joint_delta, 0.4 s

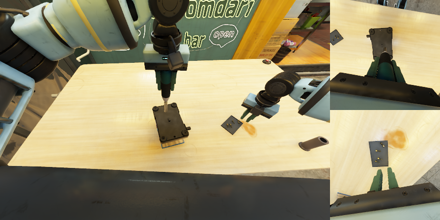R joints 111 64 -100 102 87 -79 -104, 481 -381 126, 0 0 -100, -62 -79 0, 15. L joints 125 14 -81 92 101 -101 81, 456 11 334, 0 0 -100, 0 100 0, 32. Torso joints 435. Base. Camera 173 3 577, 60 2 -80, 4 -100 0

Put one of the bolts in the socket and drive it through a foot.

R454465485455478552046500 L507390498370485501479468 T502 B500500500
